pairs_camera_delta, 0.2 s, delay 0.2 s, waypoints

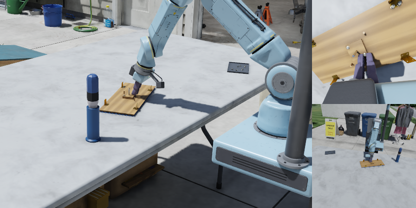R -78 -47 1864, -32 82 47, 42 -33 85, 6. Base. Camera 680, 4 -93 -37

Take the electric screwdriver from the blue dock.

position x=+0 y=+0 z=+0 grip=+5 | base forward=+0 left=-1 turn_left=+0.0
